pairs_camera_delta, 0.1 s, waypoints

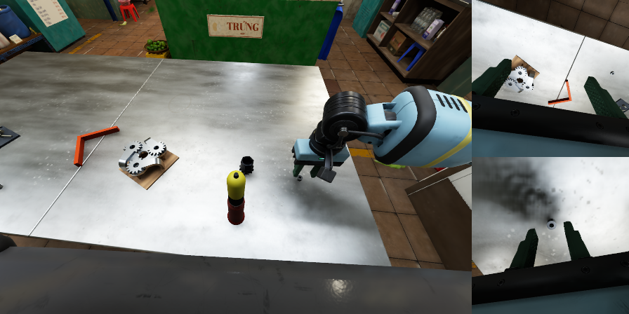R 200 45 476, 0 57 82, -100 -4 3, 40. L -398 2 179, -1 57 82, -100 -4 2, 110. Base. Camera 463, 0 -58 -82

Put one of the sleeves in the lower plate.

R: position x=+0 y=+2 z=+2 rotation rx=+0.0 ry=+0.1 rz=-0.1 grip=-5
